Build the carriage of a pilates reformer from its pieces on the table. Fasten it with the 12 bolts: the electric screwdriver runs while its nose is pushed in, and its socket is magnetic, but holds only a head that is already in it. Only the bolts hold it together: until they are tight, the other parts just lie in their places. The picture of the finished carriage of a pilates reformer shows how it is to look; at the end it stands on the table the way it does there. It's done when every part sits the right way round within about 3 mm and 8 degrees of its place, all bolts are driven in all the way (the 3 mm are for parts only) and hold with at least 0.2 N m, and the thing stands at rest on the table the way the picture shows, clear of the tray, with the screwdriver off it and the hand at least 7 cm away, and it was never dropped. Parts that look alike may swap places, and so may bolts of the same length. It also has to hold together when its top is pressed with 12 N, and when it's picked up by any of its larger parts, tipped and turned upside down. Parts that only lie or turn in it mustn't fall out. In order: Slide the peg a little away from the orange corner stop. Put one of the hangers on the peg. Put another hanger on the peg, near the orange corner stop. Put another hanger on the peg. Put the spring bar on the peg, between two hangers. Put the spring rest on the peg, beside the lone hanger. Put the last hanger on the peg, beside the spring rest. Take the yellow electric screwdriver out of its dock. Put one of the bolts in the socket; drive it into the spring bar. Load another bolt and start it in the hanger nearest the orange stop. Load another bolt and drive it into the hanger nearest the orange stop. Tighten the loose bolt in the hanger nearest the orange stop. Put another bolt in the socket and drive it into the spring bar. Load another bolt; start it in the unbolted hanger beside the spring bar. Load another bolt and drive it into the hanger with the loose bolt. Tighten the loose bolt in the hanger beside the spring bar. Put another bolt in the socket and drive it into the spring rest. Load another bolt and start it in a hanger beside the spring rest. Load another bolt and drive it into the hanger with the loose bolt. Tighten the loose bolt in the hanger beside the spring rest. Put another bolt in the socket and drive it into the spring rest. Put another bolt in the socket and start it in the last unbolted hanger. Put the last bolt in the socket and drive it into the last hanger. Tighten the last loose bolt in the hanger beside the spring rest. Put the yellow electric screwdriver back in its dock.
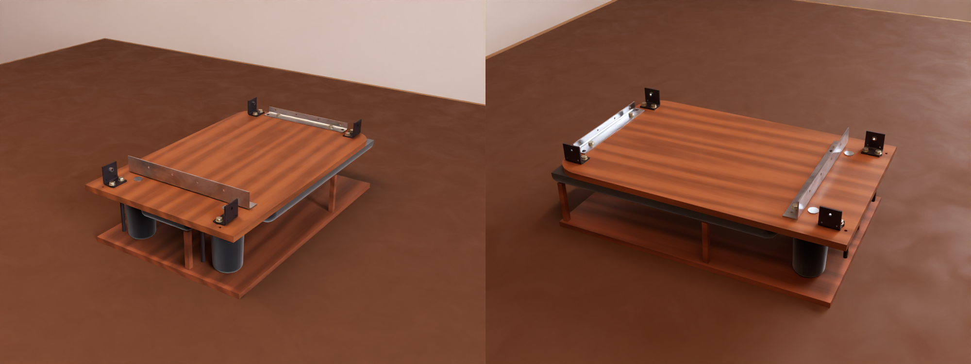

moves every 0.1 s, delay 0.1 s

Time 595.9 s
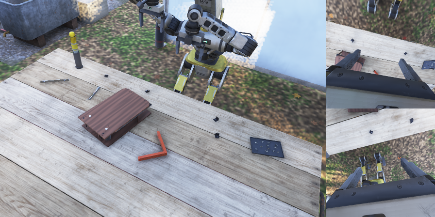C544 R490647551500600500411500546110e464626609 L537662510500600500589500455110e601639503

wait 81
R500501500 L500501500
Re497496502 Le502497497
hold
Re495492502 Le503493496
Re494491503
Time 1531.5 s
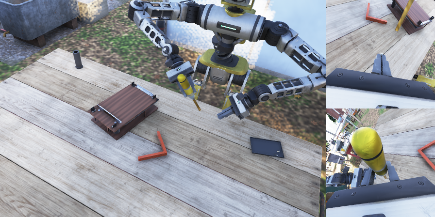C544 R536668445543551425415550485033e472622543 L576702444429570495482489598002e682646461

L549513484509490481500
L549512484508490481500
L551513485507489480500
L551513486506489480500e507490504
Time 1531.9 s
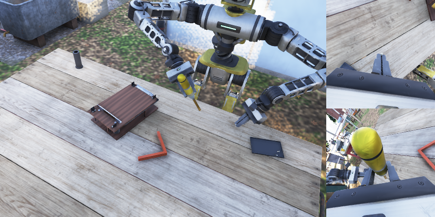C544 R536668445543551425415550485033e472622543 L600708437456590497462484591002e690640465

L551513485505488481500
L551511483505488481500
L551511484504488480500
L546511486503489481500
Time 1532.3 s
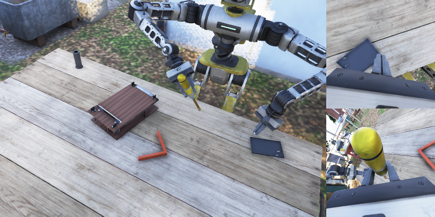C544 R536668445543551425415550485033e472622543 L623713431483599499442491581002e692638467

L537515489501491485500
L525520493500494490500
L513522497500497495500
L504522499
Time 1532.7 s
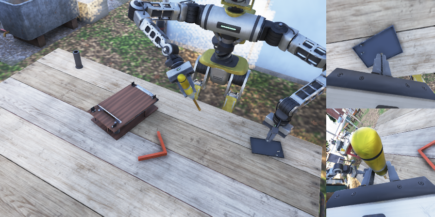C544 R536668445543551425415550485033e472622543 L635721428500600500434500575002e691640466

L501518500
L501513500
L500507501500500500500
L499504502
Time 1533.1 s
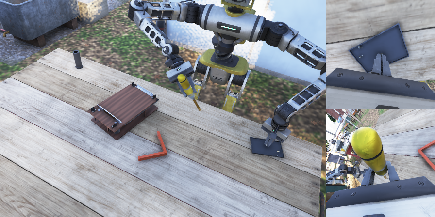C544 R536668445543551425415550485033e472622543 L635727428500600500434500575002e689642465

L499504502
L500504502
L500503501
L500501500
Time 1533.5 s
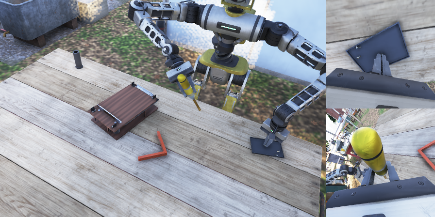C544 R536668445543551425415550485033e472622543 L635729428500600500434500575002e689642465

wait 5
L500500500500500500515
L500500500500500500505
hold
hold
L500500500500500500506
hold
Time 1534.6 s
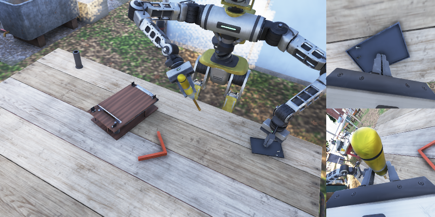C544 R536668445543551425415550485033e472622543 L635729428500600500434500575005e689642465

L500500500500500500504
hold
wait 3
L501498501
L501496501
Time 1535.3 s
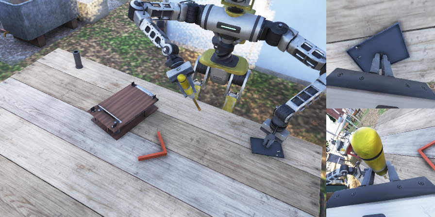C544 R536668445543551425415550485033e472622543 L635729428500600500434500575008e689642465

L501495500
L501496500
L501496501
L501495502
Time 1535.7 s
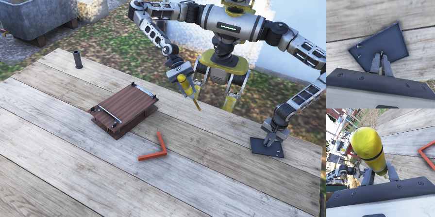C544 R536668445543551425415550485033e472622543 L636727428500600500434500575008e690641466

L501494502
L501493501
hold
L500498501
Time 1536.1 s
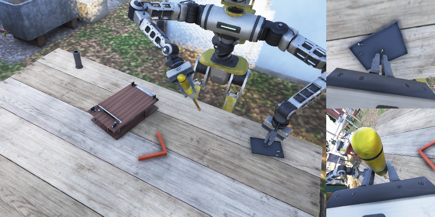C544 R536668445543551425415550485033e472622543 L636725429500600500434500575008e691641466

hold
L500500500
hold
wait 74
L499504499500502500500
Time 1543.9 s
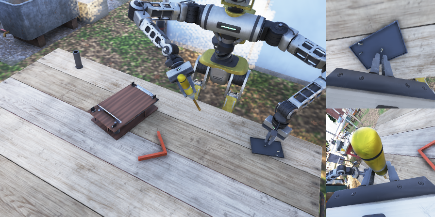C544 R536668445543551425415550485033e472622543 L636725429500600500434500575008e691641466

L498509498500504500500
L499509498
L500505499500501500500
L500503500
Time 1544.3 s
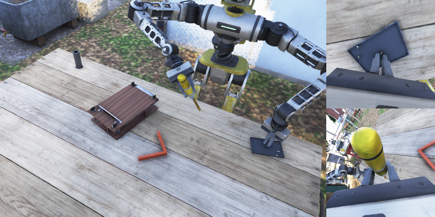C544 R536668445543551425415550485033e472622543 L635728428500600500437500577008e690642465

L500503500
L500504500
L500505500
L500504500
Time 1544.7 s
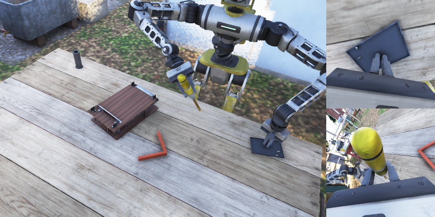C544 R536668445543551425415550485033e472622543 L635729428500600500437500577008e689643465

L501502500
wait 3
L501502500500500500503
L501502500500500500503
L501502500500500500496
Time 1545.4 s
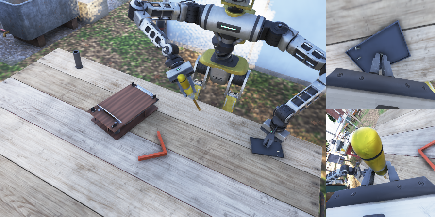C544 R536668445543551425415550485033e472622543 L635730428500600500437500577011e689643465

hold
L500502500
hold
L500502500500500500495
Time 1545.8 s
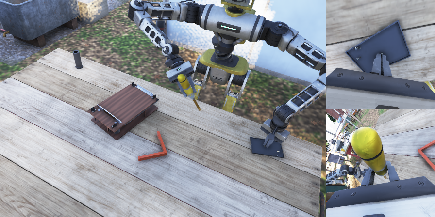C544 R536668445543551425415550485033e472622543 L635730428500600500437500577003e689643465

hold
hold
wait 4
L500496500
L499489500e501493500
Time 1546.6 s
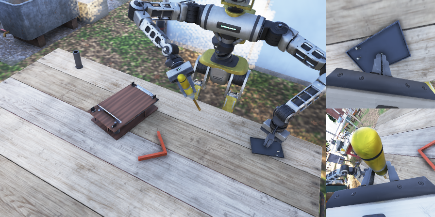C544 R536668445543551425415550485033e472622543 L635729428500600500437500577002e689642465

L499484500
L500483501
L500489501
hold
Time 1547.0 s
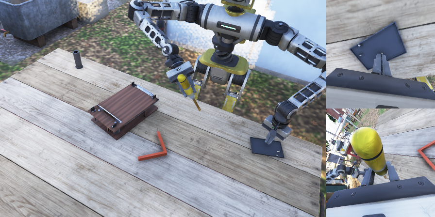C544 R536668445543551425415550485033e472622543 L635723429500600500437500577002e691640466

hold
hold
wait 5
R499498500 L495498501500501501500
R498496501 L486495505499503504500
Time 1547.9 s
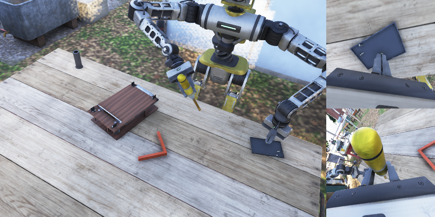C544 R536667445543551425415550485033e472621543 L634723429499600500437499578002e690640466

R496493501 L474491508499506508500
R495490500499501500500 L462490511499508511500
R494488499 L455490513498510513500
R494488499499500500500 L453489515497510514500
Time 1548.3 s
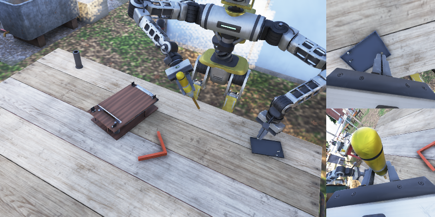C544 R534664445542550424415550486033e472619544 L619719433484599499447493585002e689640465

R496491499 L453488514497510514500
R499497500499501500500 L453490512497510514500
R501502500 L454489510496509514500e488503491
R502503500 L454487511495509514500
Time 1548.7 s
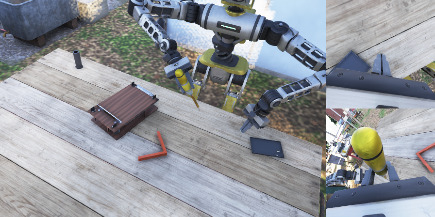C544 R533662444542549424414550485033e472618545 L601714438466594497461488591002e686642462

R502503501 L454486511495509514500
R503503501 L454487511495509514500
R503505500 L454487512494508514500
R503504500 L453486512493508513500
